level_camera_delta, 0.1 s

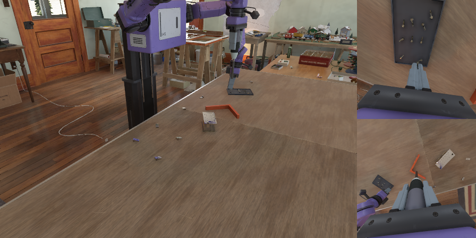R 249 199 1120, 1 100 0, -66 0 -75, 34. L 307 482 1399, -14 99 3, -12 1 -99, 2. Base. Camera 524, 0 45 89, 100 0 0

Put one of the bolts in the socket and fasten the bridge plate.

R456506473500492501490 L493496485504479508499 B500500500
